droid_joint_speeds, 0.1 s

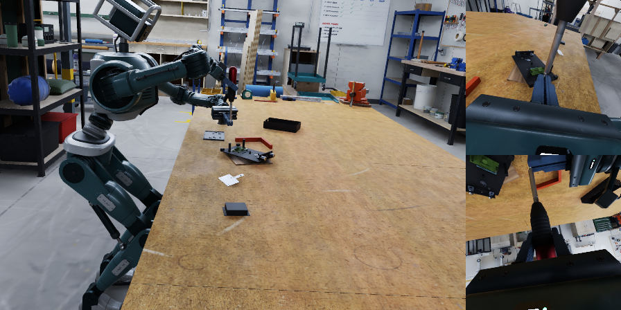R joints 109 15 -86 113 -122 89 -92, 474 38 261, 78 14 -60, -17 98 0, 34. L joints 46 52 -58 110 -63 31 -54, 466 49 106, 26 -94 -24, -96 -27 0, 2. Torso joints 258. Base. Camera 434 -1713 511, 3 95 -30, 100 -1 6

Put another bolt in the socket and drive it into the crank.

[-0.03, 0.00, -0.03, 0.02, -0.04, -0.01, 0.03, 1.00, 0.00, 0.00, 0.00, 0.00, 0.00, 0.00, 0.00, 1.00, 0.000, 0.000, 0.000, 0.00]
